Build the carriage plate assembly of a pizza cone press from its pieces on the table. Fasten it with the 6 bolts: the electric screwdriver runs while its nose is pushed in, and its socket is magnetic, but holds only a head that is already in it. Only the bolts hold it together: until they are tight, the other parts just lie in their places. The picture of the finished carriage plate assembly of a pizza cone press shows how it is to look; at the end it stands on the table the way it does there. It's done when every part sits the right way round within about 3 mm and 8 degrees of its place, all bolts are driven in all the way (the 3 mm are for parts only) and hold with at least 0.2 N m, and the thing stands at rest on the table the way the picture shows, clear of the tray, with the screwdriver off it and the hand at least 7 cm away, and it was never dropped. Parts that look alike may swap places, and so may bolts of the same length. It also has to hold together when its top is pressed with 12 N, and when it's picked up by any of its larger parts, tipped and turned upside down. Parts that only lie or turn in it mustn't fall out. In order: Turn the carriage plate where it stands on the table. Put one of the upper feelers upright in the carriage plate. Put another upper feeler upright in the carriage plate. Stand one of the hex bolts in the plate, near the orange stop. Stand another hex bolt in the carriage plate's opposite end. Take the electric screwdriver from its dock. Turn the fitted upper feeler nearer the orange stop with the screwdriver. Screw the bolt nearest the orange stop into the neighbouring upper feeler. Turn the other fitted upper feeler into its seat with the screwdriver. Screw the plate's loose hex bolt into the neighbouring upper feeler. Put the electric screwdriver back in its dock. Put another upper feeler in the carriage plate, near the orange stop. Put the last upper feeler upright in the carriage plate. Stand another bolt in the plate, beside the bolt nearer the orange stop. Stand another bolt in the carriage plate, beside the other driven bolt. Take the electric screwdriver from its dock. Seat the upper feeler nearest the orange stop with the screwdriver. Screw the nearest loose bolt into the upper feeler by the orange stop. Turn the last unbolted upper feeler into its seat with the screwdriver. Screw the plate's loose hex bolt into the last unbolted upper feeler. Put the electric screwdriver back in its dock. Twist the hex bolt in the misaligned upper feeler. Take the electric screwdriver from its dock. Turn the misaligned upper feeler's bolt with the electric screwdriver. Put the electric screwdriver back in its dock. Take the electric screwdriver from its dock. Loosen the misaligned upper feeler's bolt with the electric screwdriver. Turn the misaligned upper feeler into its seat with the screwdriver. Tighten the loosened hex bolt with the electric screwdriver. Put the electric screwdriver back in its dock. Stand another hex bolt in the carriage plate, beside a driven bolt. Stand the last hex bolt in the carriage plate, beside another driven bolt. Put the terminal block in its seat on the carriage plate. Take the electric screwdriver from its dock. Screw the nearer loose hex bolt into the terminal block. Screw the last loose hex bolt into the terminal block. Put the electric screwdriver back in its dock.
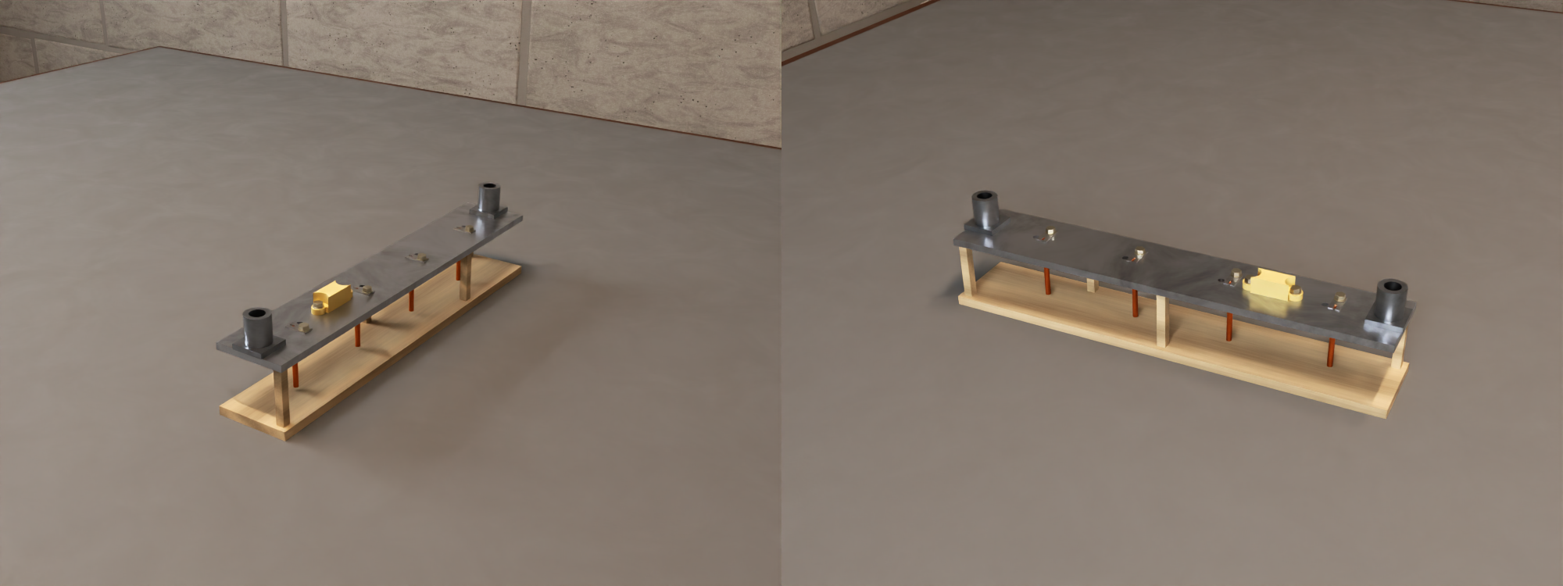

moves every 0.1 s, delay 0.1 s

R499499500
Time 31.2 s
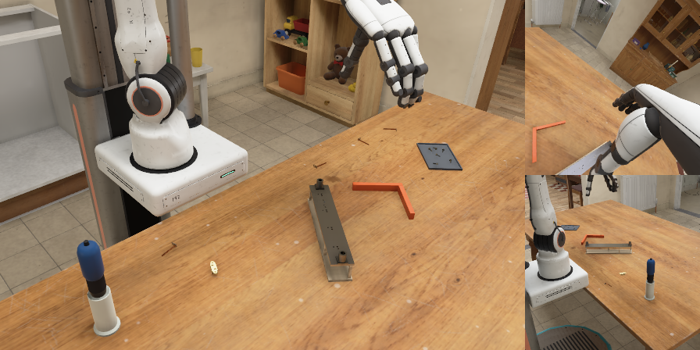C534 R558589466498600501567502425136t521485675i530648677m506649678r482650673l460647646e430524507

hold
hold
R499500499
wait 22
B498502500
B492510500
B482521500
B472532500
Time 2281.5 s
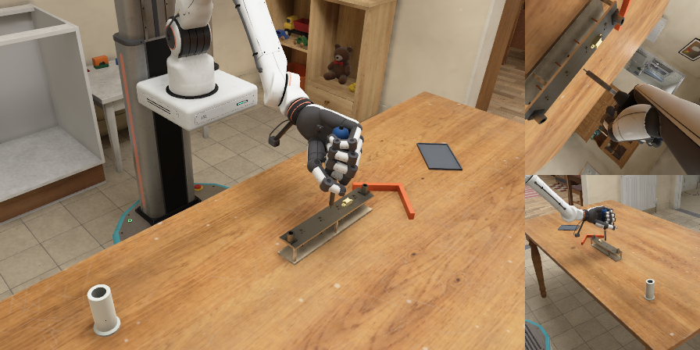C534 R538632439488516402597521492000t549592645i529558591m508555594r486549588l471546585e472536565

R515499517l499508483
R508501509
R502503504
hold
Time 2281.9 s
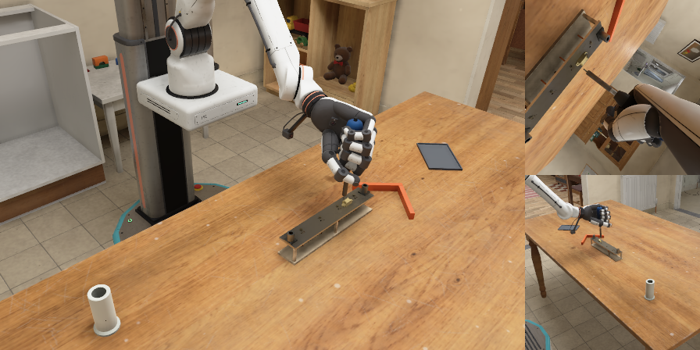C534 R546632448488517402597522491000t549592645i529558591m508555594r486549588l471546585e475535568

hold
hold
hold
R500499501
hold
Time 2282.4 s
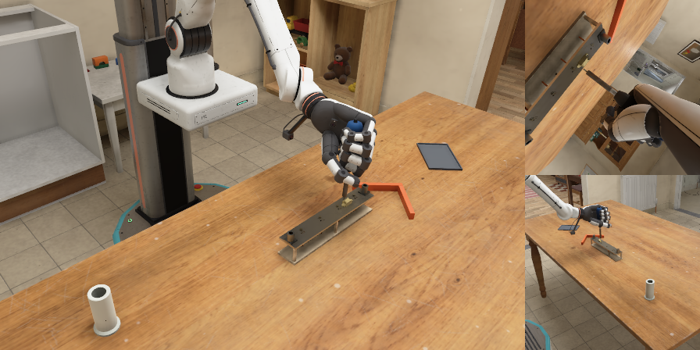C534 R547633448488517402597521492000t549592645i529558591m508555594r486549588l471546585e475536568

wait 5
Rm500510489l498508483
hold
hold
hold
Rr499509488
hold
hold
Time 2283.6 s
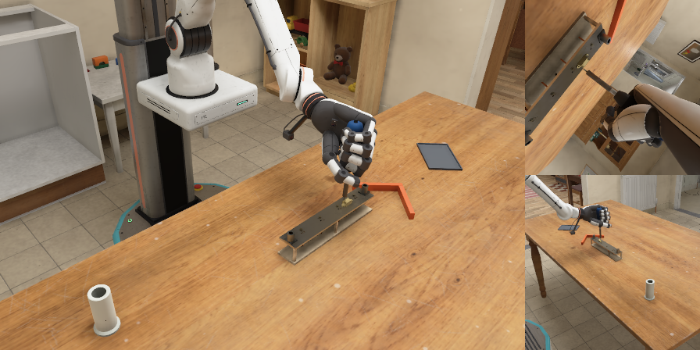C534 R547633448488517402597521492000t549592645i529558591m508555594r487549588l471546585e475536568

hold
hold
hold
hold
hold
Rl499508483
Rr498509488
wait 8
Rl498508483
hold
hold
hold
Ri500508493
hold
hold
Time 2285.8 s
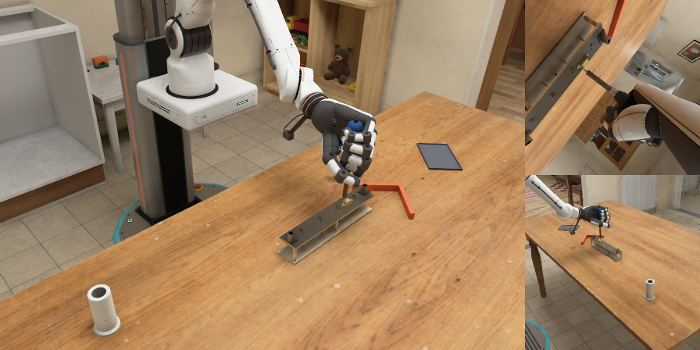C534 R547633448488517402597521492000t549592645i529558591m508555594r486549588l471546585e475536568

hold
hold
Rr498509487
hold
hold
hold
Rl499508483
hold
hold
Rm499510490
hold
hold
Rr499509487
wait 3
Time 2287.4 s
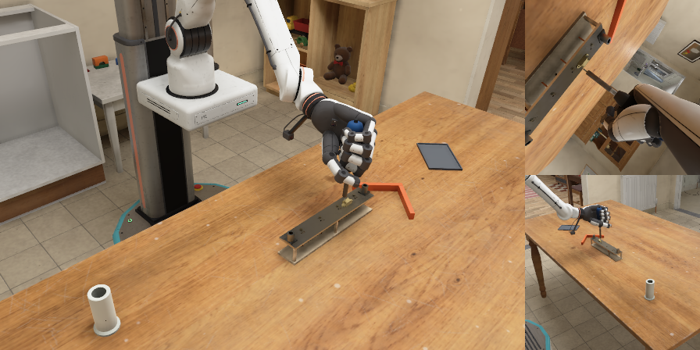C534 R547633448488517402597521492000t549592645i529558591m507555594r487549588l471546585e475536568

hold
hold
hold
Rl498508483
hold
hold
Rm500510489
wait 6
R497498502500500498500
R495498503498500497500
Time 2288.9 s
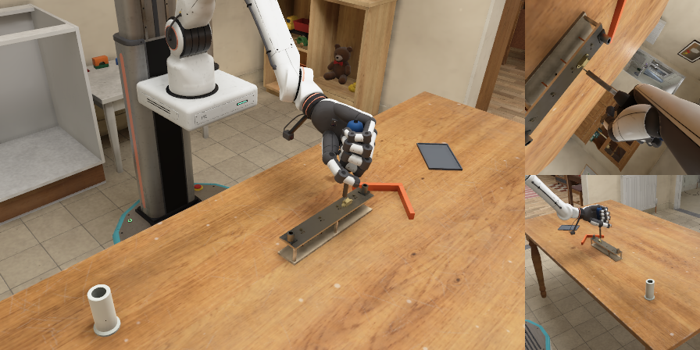C534 R547633448488517402597521492000t549592645i529558591m508555594r487549588l471546585e475536568

R492499506495501494500l499508483
R489500509492501491500
R487500511490501490500
R486501511489502489500
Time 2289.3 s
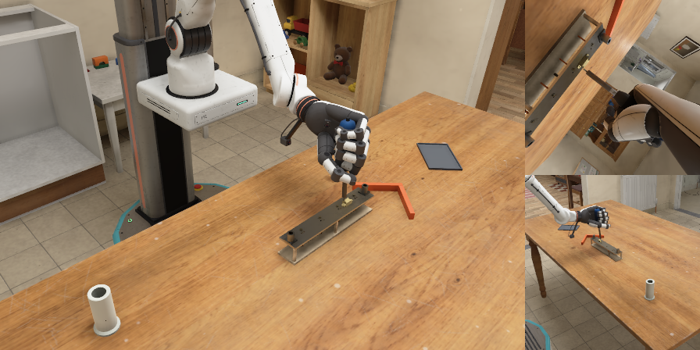C534 R544632451489510401599512490000t549592645i529558591m508555594r487549588l471546585e475536567

R486502511488502489500
R487502511489502490500
R491503508492502494500
R496503503
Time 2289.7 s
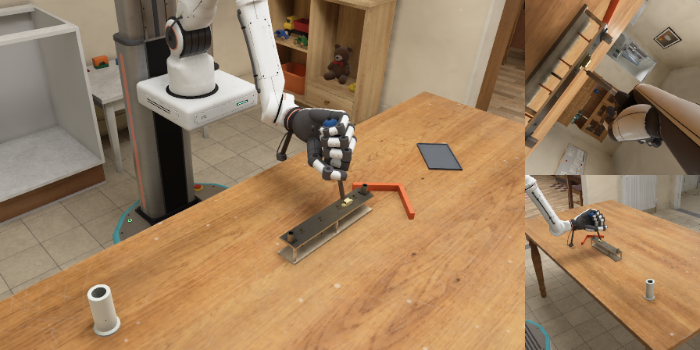C534 R538632455488498401599495488000t549592645i529558591m508555593r487549588l471546585e479541562

R498503500499501500500i501508494
R499501500r498508487
Rl498508483
hold
